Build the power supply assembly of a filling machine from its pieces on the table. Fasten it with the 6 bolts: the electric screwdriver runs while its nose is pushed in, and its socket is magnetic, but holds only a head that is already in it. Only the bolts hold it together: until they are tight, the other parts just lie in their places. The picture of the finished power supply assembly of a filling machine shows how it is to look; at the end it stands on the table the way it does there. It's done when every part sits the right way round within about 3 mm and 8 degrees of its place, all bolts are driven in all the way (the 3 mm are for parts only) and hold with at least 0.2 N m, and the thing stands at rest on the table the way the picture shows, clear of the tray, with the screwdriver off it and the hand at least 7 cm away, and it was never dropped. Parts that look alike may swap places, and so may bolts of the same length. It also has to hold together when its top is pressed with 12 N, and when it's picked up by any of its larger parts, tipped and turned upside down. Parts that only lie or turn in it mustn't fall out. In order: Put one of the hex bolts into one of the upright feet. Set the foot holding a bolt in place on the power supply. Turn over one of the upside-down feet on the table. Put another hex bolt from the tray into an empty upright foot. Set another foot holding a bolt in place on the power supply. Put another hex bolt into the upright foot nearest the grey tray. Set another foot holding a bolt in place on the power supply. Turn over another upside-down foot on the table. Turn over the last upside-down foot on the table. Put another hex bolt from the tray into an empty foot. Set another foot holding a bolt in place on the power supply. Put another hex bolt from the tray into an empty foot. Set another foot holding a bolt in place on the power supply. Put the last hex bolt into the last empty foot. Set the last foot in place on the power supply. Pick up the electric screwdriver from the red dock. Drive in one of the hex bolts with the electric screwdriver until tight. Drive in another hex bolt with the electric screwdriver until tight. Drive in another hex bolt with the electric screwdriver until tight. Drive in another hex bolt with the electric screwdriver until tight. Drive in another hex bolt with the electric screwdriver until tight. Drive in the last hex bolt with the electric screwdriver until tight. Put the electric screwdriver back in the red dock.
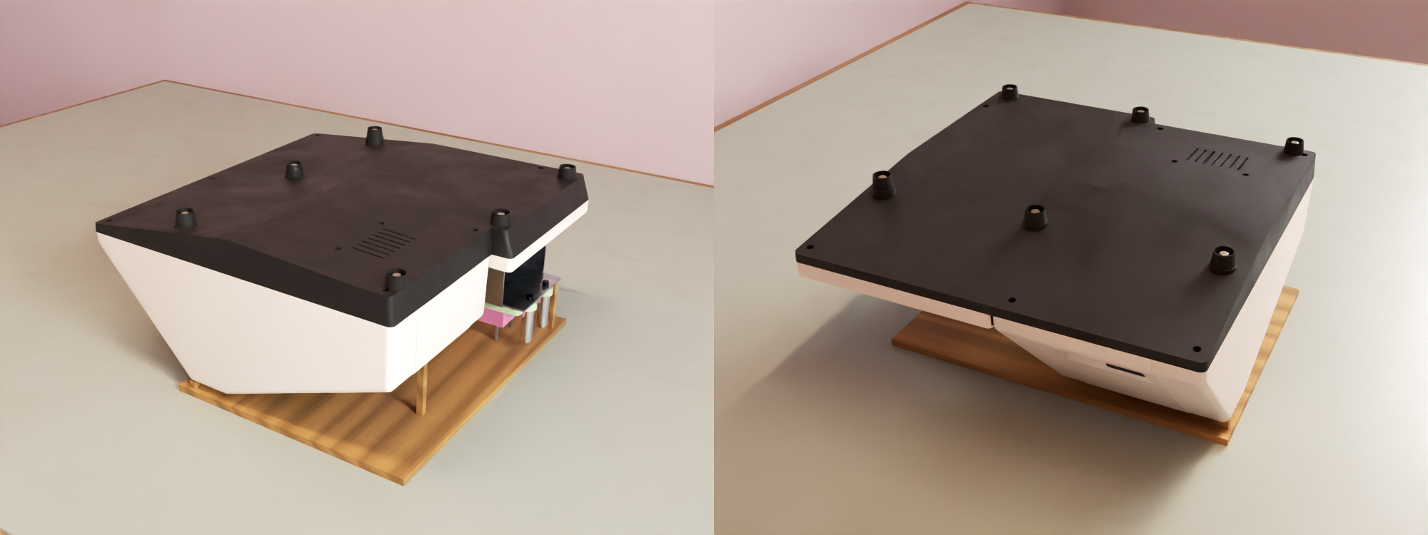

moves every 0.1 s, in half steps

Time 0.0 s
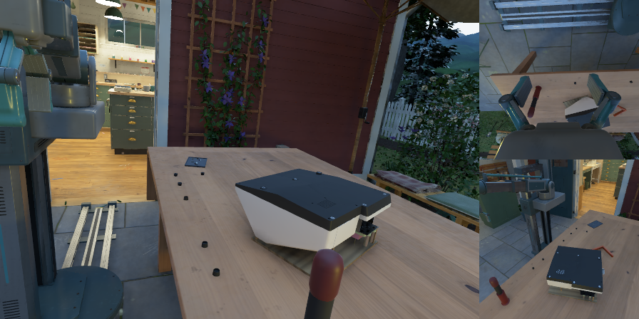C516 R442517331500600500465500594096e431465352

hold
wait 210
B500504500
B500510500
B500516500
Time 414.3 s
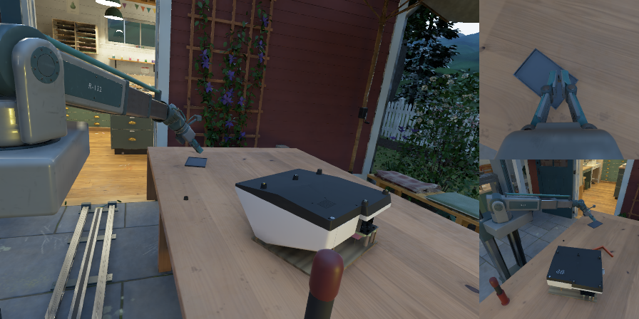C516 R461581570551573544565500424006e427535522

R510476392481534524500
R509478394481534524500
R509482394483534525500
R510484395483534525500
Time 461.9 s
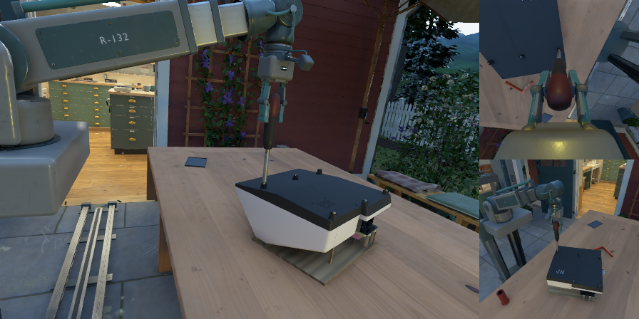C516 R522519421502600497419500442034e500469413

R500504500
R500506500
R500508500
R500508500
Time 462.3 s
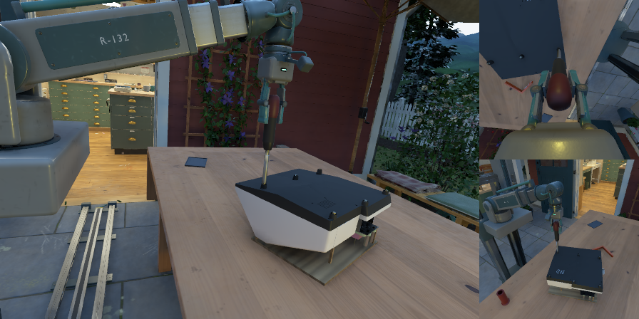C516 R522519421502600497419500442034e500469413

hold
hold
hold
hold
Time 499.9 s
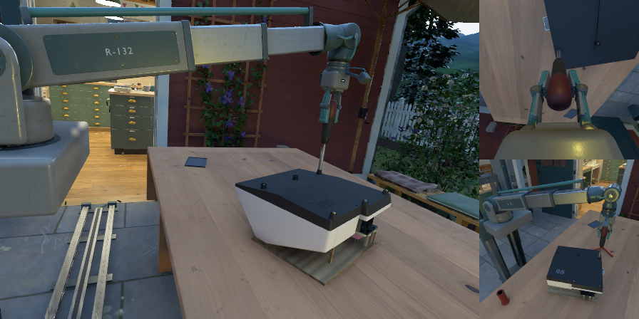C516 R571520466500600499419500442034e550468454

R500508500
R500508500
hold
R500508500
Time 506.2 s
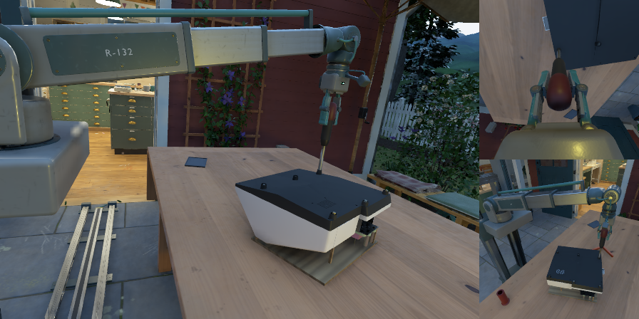C516 R571522465500600499419500442034e550470454

R502496501
R504484498
R513472489
R527464474
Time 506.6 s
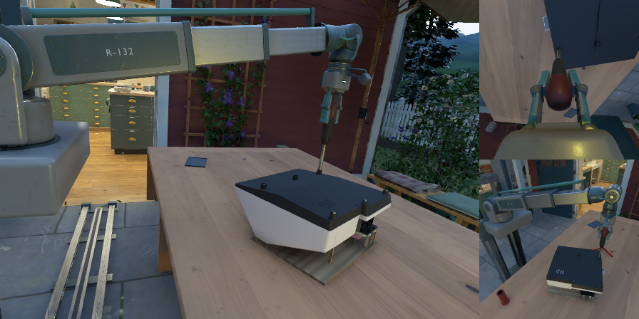C516 R572520465499600499419499441034e551468454

R548456449497502498500
R562460430
R576466417
R582470411499500497500
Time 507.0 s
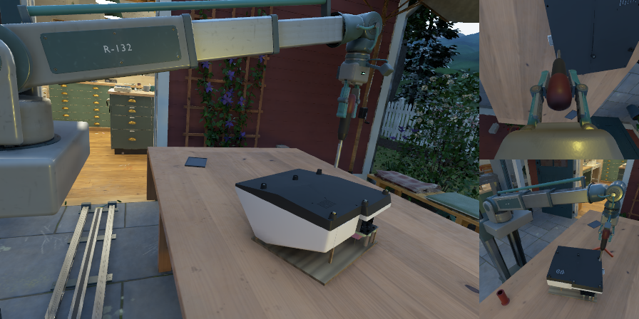C516 R581514456500600498418499442034e559463446

R583474409
R581480413
R575486419500500500500
R567492428502500501500
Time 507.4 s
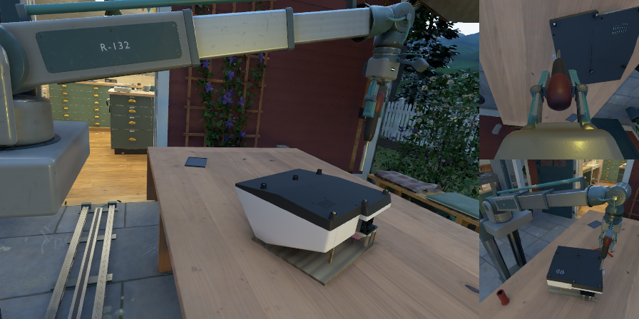C516 R595511441501600498419499442034e570460435

R558496437
R549500448502500501500
R540502459502500501500
R533502468
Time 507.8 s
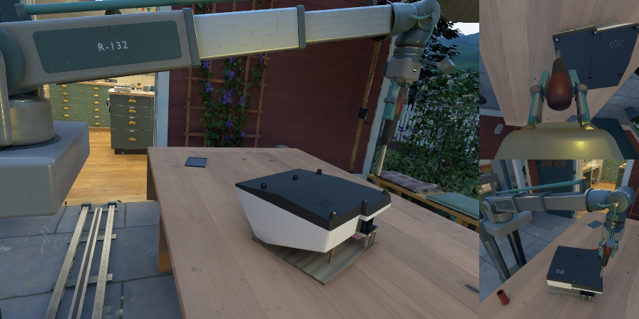C516 R603511433500600499419500442034e579459426

R522502478
R513502489
hold
hold
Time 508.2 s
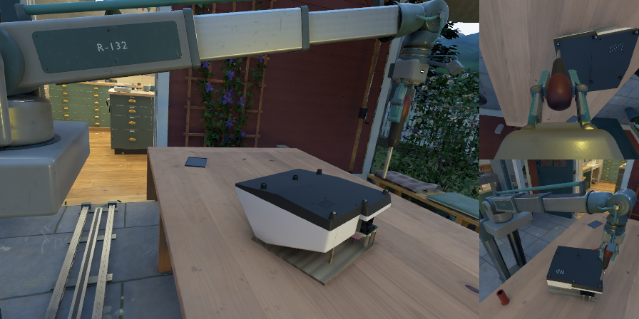C516 R605512431500600500419500442034e582460424

hold
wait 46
R502500497502500501500
R510508492502500504500
R518516485505500507500
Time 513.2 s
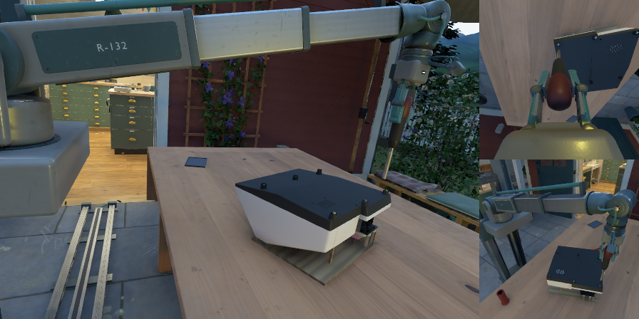C516 R606512430499600500419499442034e583460423

R526522478506500510500
R530524476506500513500
R530522476508500514500
R527520481508500514500
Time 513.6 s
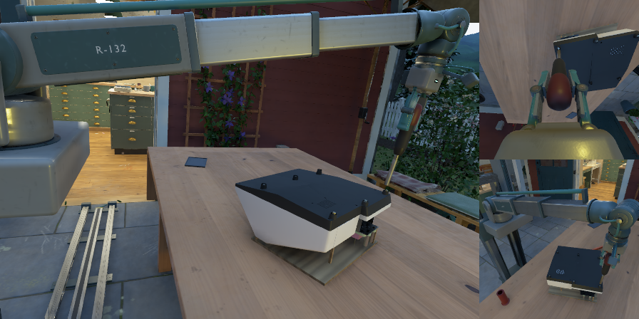C516 R610516427492600504419496442034e590464419

R521518484506500510500
R515514490505500507500
R507508495
R504504498501500503500
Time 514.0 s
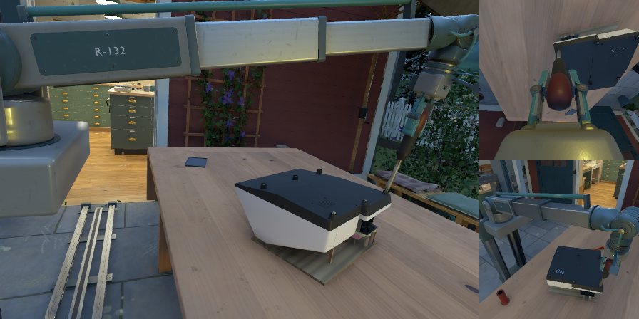C516 R613519425488599507419494442034e596467416

hold
hold
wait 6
R500500500
R497504501
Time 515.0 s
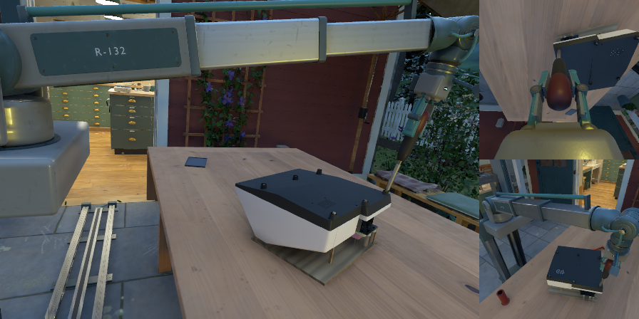C516 R613519425487599506419493442034e596467416

R497508501
R497510501
R497512501
R497512501
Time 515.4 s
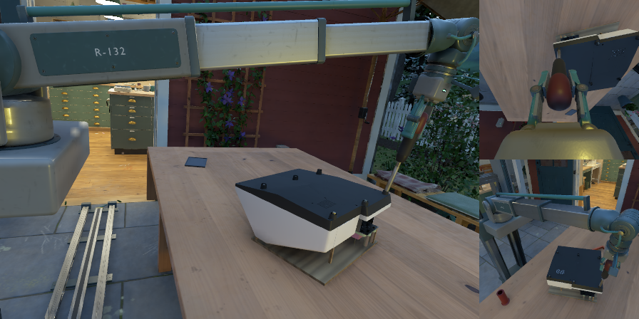C516 R612520425488599507419494442034e596468416

hold
R500508500
R500506500
hold
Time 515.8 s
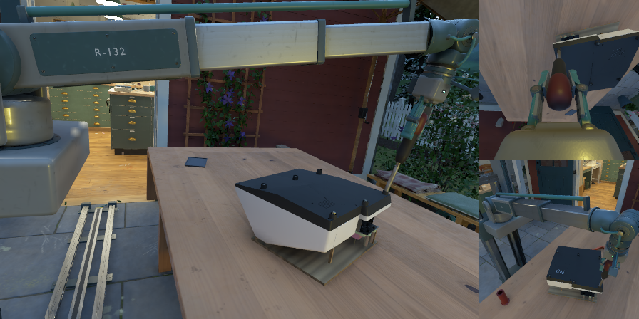C516 R612521425487599507419494442034e596468416

hold
hold
hold
hold
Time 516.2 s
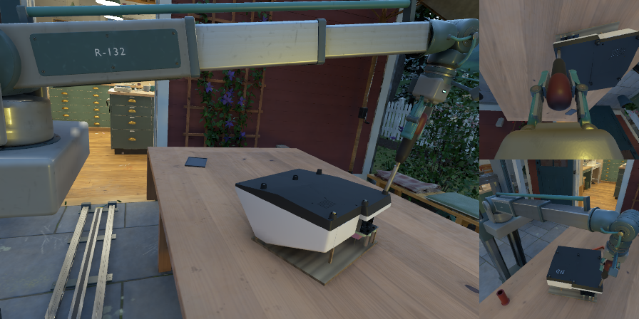C516 R612521425487599507419494442034e596468416

hold
hold
hold
hold
